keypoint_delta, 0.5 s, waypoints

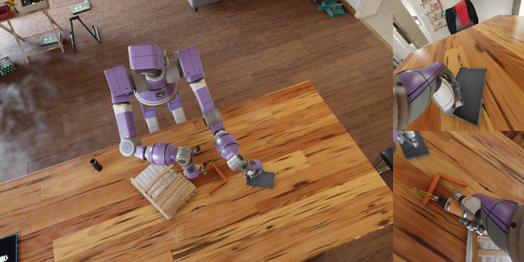R -130 1557 747, -12 83 55, 36 55 -75, 0, tips 66 96 78, 21 32 75, 5 28 62, -11 27 53. L 217 1618 716, 11 98 -18, -87 1 -49, 0, tips 18 -39 106, 20 -52 108, 6 -45 63, -11 -43 56. Base. Camera 2397, -6 84 53, 100 7 0

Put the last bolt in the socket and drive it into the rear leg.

R500499500500501500500500500t498500502i500500494m501502497r500502498 L500500500t501496498i501504498m500501501r500500500 B500500500
